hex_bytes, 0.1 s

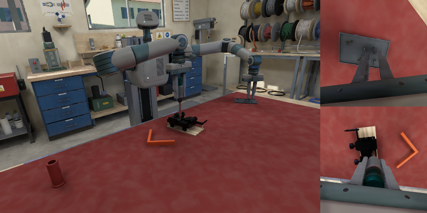R 81 281 908, -1 100 0, -83 0 -56, 34. L 630 443 1281, -1 100 0, 100 1 -5, 22. Base. Camera 481, -2 35 94, 100 7 0

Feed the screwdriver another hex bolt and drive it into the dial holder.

800800800800800800FFF8007FF8007F57FC800D4C800800800
